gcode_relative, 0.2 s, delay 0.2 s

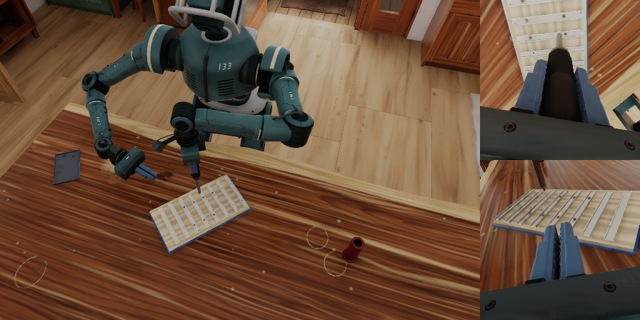R 432 -108 85, 17 97 -17, 98 -17 1, 4. L 435 66 230, 1 0 -100, -86 -50 -1, 28. Base. Camera 978 407 1072, -57 -20 -80, -32 95 -1

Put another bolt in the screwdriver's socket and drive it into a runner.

T1 G91 G1 X0.0 Y0.0 Z0.0 A0.0 B0.0 C0.0 S7.0
T2 G91 G1 X0.3 Y33.9 Z-14.7 A-0.6 B-0.1 C0.0 S0.0
